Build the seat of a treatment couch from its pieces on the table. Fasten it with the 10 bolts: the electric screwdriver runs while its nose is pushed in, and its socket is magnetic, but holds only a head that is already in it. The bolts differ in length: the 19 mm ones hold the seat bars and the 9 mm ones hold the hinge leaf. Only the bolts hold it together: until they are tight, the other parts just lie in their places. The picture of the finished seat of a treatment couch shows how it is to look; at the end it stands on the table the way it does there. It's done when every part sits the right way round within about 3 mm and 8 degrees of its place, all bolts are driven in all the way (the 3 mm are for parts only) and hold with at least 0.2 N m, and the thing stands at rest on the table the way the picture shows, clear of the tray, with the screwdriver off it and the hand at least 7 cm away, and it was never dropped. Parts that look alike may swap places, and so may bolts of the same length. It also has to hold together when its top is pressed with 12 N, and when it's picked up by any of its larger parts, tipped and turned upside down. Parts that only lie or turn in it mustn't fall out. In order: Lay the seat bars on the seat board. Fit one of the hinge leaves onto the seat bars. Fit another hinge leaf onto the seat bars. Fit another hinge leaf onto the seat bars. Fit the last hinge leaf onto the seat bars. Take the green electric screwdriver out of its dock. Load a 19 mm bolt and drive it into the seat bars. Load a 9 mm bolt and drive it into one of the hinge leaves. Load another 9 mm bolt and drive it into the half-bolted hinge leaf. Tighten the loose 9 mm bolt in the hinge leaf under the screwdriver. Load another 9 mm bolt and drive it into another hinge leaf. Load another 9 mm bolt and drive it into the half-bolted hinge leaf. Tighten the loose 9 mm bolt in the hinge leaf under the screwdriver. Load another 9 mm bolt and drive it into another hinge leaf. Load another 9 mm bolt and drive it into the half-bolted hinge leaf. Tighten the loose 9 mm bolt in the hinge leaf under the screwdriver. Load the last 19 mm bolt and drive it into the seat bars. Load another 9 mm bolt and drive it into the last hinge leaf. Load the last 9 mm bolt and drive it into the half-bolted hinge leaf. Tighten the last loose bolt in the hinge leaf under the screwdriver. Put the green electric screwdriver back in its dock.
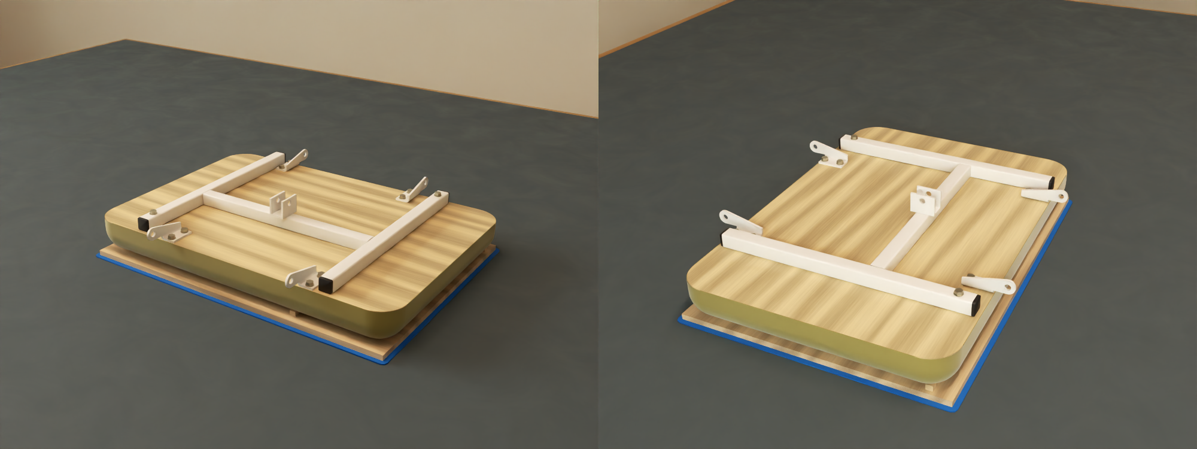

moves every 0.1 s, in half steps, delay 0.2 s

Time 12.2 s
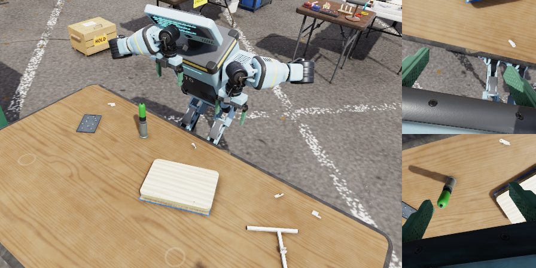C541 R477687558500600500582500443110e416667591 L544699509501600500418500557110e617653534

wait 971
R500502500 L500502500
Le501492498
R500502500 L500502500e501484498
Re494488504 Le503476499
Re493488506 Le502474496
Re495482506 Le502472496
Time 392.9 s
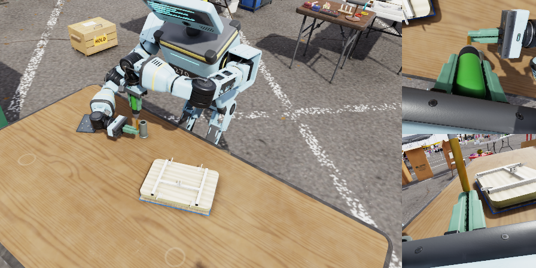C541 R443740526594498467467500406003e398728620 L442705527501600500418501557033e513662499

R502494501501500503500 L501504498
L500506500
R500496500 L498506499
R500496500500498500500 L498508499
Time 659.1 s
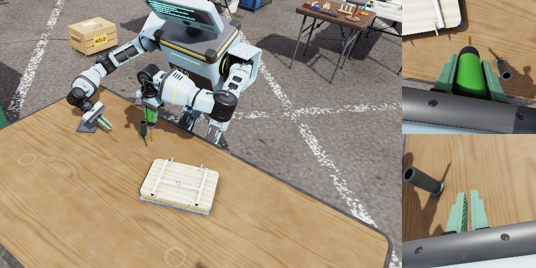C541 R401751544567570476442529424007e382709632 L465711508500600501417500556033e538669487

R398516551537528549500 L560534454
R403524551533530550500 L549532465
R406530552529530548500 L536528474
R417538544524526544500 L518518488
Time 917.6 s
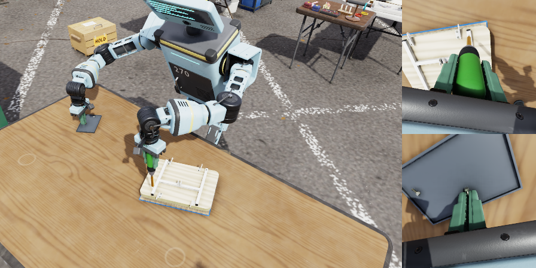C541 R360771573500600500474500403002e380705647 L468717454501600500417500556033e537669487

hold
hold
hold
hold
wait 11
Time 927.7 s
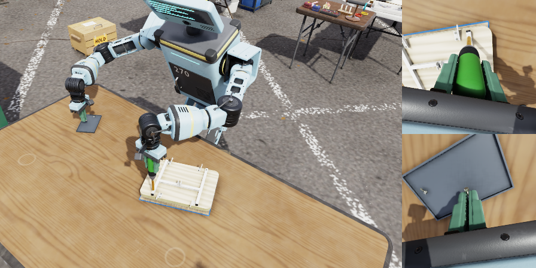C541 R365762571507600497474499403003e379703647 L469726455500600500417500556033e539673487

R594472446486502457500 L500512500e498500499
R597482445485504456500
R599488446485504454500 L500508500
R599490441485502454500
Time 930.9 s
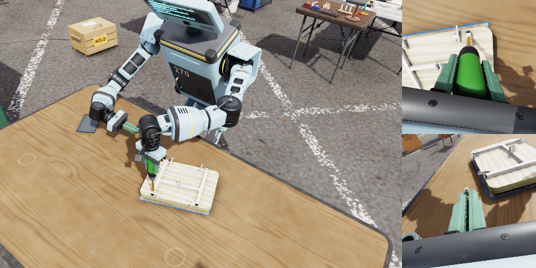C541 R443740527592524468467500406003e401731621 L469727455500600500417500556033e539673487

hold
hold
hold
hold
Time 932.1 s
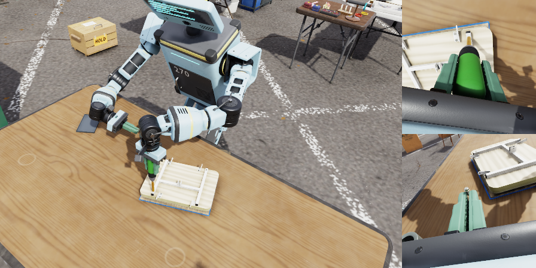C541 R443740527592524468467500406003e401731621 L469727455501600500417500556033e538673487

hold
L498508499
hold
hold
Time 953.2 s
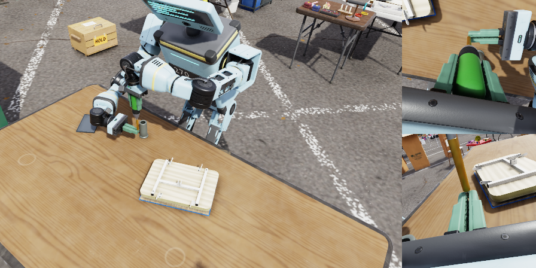C541 R443740527594507467467500406003e406735620 L442705527501600500417501556033e513662498

L500510500
R501496498499500497500
L501508498
R500494500
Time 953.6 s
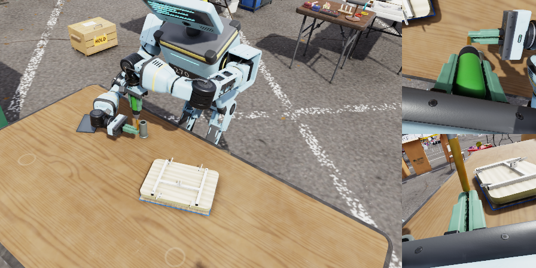C541 R443740527594504467467500406003e407736620 L442706527501600500417501556033e513662498

L503506499
L502502501
L502498501500500500500
hold
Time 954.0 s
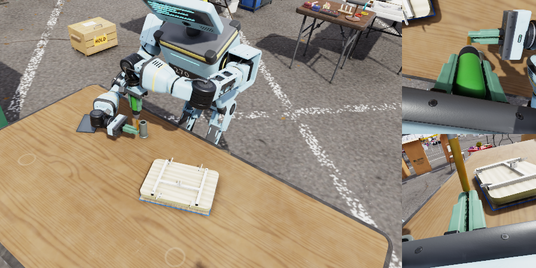C541 R443740526594504467467500406003e407736620 L442706527500600500417500556033e513663498

L501502498
hold
hold
hold
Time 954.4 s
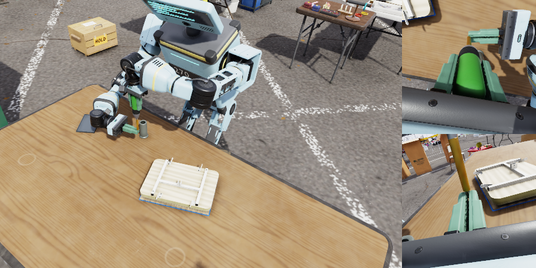C541 R443740526594503467467500406003e407736620 L442705527500600500418500557033e513662498

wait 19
L502502501
L502500501
L500494500
L499490497
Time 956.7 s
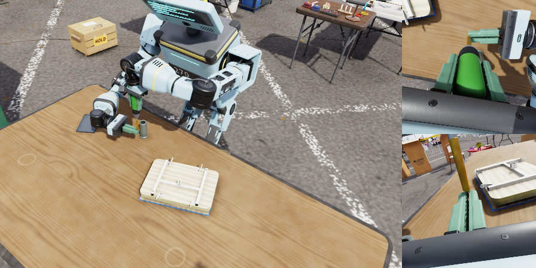C541 R443740526594503467467500406003e407736620 L442705527500600500417500556033e513662498

L498486495
L496484489
L496486489
L498490490
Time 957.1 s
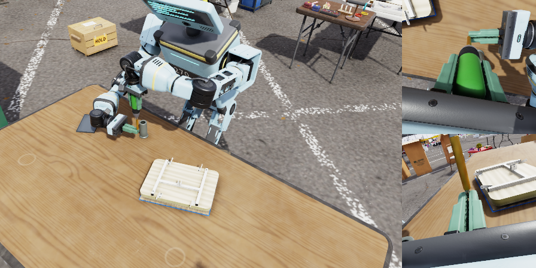C541 R443739526594503467467500406003e407736620 L442703526501600500418500557033e513661498

R500502500 L499494493
hold
hold
hold
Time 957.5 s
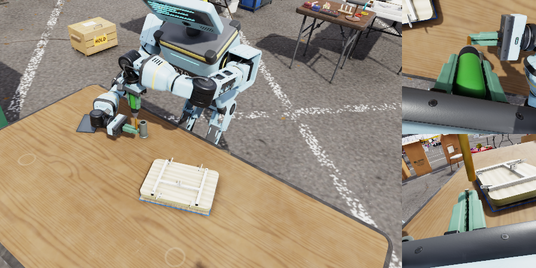C541 R443740526594503467467500406003e407736620 L442702524500600500418500557033e513660498

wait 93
R500500500499500497500
R502500501498500495500
R502500501498500490500
R500500500495502487500
R501500498494500484500
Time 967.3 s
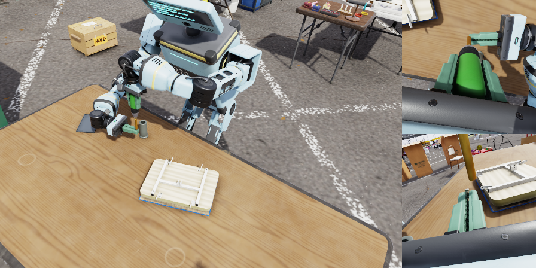C541 R443740526594500467467500406003e408737620 L442702524500600500417500556033e513661498

R503500499496500485500
R501500498497500488500
R500502500497500492500
hold
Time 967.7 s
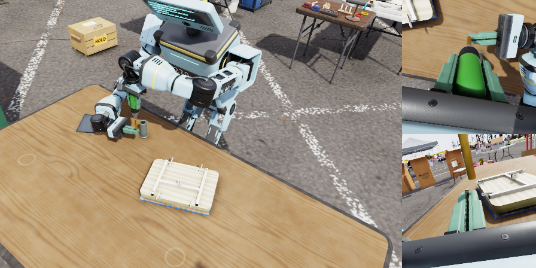C541 R443740526594489467467501406003e411738619 L442702524500600500417500556033e513661499

R500500500501500498500
hold
hold
hold
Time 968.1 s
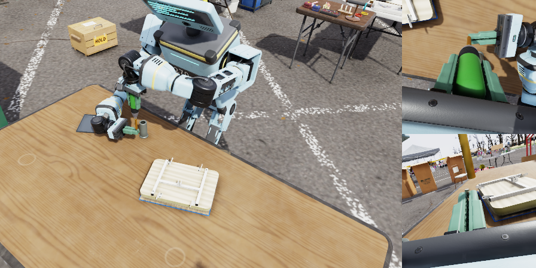C541 R443740526593485467467501406003e412739618 L442702524500600500417500556033e513660498

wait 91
L499498502
L499502506
L502508510
L503512512
L502510510
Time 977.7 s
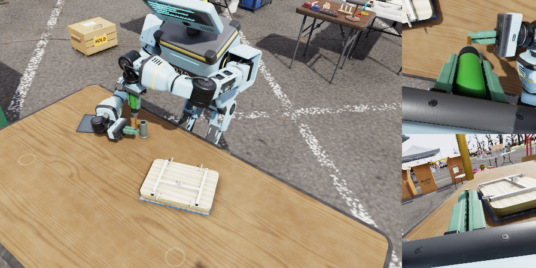C541 R443740526593485467467501406003e412739618 L442703525500600500417500556033e513661499

R502498501 L501506507
L498504504
R500500500 L499504502
hold
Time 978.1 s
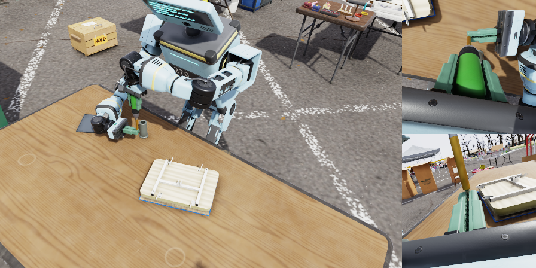C541 R443740526593485467467501406003e412739618 L442705526500600500417500556033e513662499

R500498500499500502500 L503504499
R500496500500500504500 Le503496499
R500496500503500508500 L500504500
R499496502502500510500 L500504500
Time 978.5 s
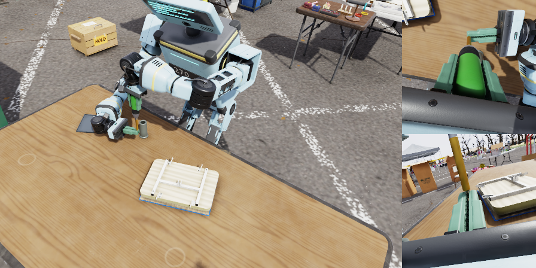C541 R443740526593487467467501406003e412739618 L442705527500600500417500556033e513662498

R499498502504500511500
R499496502504500511500 L500506500
R497496501502500510500 L500508500
R500496500502498505500 L500510500
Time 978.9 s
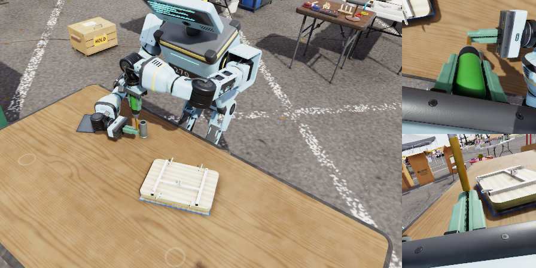C541 R443740526594497466466501406003e409737620 L442705527500600501418500557033e513662498

L501512498
R500496500500500500500 L500512500
L500510500
R502496501
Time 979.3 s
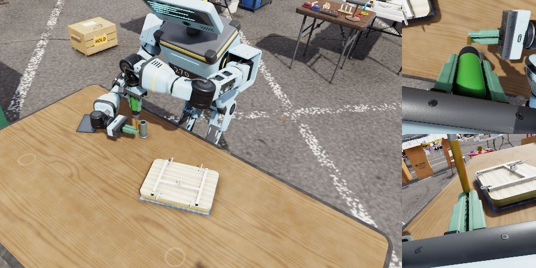C541 R443741526594501467467501406003e408736620 L442707526501600500417500556033e513663498

L501508498
L501506498
L503502499
R500494500 L502500501
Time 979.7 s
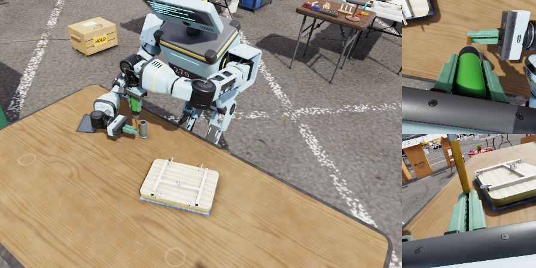C541 R443741526594501466466501406003e408736620 L442707526501600501417500556033e513663498

R500496500 L502498501
R500496500 L501498498
L501500498
hold
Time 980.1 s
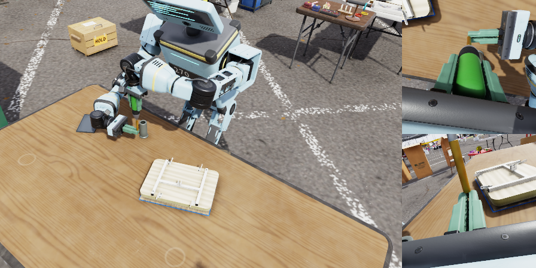C541 R443740526594500467467501406003e408736620 L442706526500600500417500556033e513662498

hold
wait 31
R499498502498500499506
hold
hold
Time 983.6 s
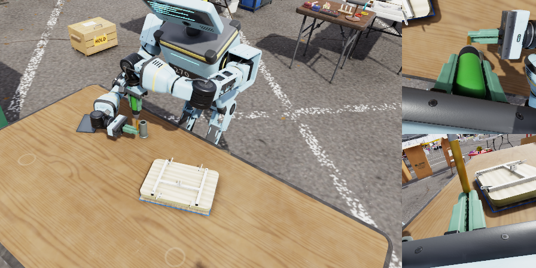C541 R443740526594500467467501406006e408736620 L442706526500600501417500556033e513662498

R495498502 L502498501
R488500503 L503492499
R476500509497500503500 L504484495
R469502515490500509500 L507474490
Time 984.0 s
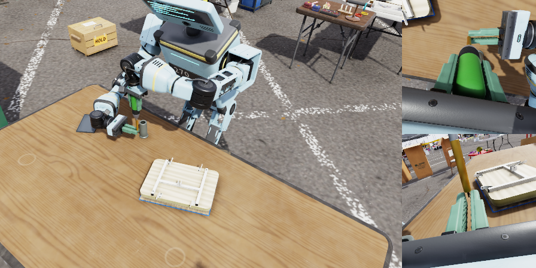C541 R442740527594500467467500406007e407736620 L442705526500600500417499556033e513662498

R465504519477498518500 L515474481
R463508525465496530500e477482516 L529480465
R463512529453494541500 L542494446
R465516535444490547500 L549508430
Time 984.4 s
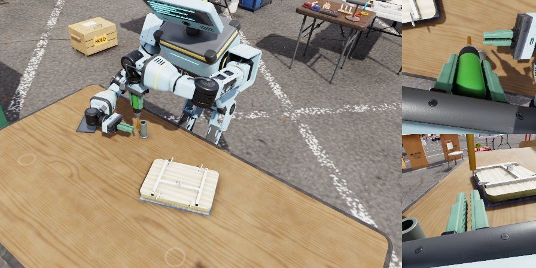C541 R435740530594505467468485406007e405735622 L445701523500600500417500556033e515660497

R466520537441486548500 L557518422
R463516538439482549500 L560516424e573510469
R462516540440478550500 L560514428
R462518540443476549500 L563512427
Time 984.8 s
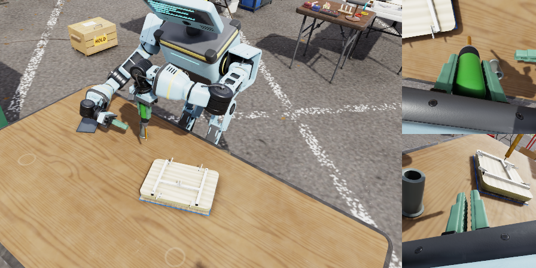C541 R426744539591527469494434425007e399732630 L458704506500600500417500556033e532663489

R465516539443470549500 L562512425
R467516540443466549500 L561518422e569510487
R465514539446464548500 L561518422
R463514538448460547500 L563518423
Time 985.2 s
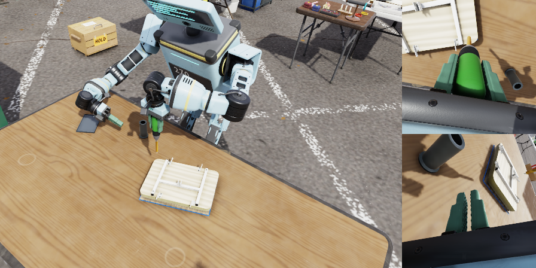C541 R418748548584547471535414463007e396729637 L472707489500600500418500557033e548666485

R462514536451456546500 L563516423
R460512535454454545500 L561514422e555504500
R460508537454452543500 L558518423
R461504537456448544500 L557522421
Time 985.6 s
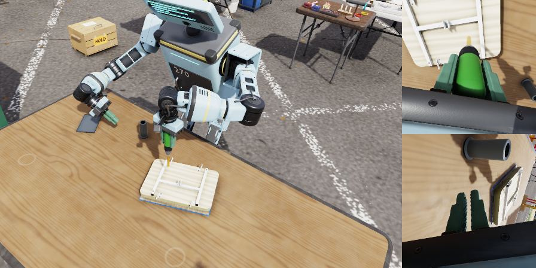C541 R411751555574562475565424506007e393726641 L484711474500600501418500557033e558668484

R463506538461444544500 L559524421
R461504537463442543500 L559518421
R461506537465440539500 L559518426
R463506538468438538500 L556520433e525502502
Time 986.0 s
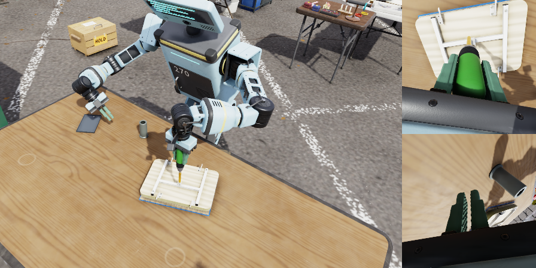C541 R402752563560577480572458555007e390721647 L497716457500600501418500557033e568670485

R461504537472436538500 L549520445
R460504537474434539500 L533518460
R457504538477430538500 L520512476
R460510541482430536500 L507508490
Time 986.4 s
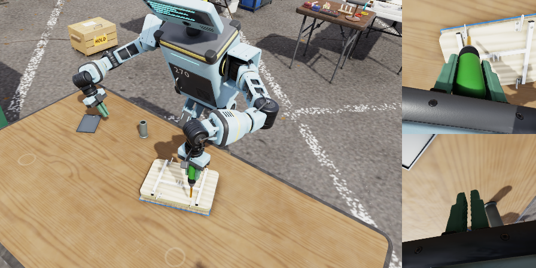C541 R393753571544588485544493590007e387717653 L509721443500600501417500556033e573672485

R461510539485430533500 L502502496
R460512537490428533500
R460518537492426532500 L500500500
R461524539496424529500
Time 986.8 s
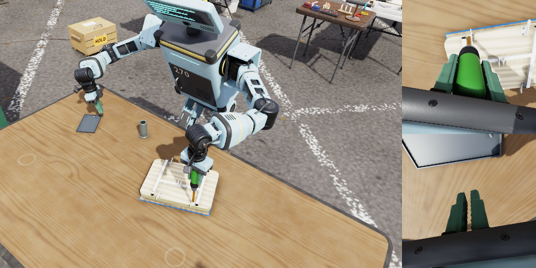C541 R383755581523597493483512598007e384709660 L511723441500600501418500557033e573672485

R464530536499430526500
R468534532500438524500
R477536522501452518500
R485534515501468512500
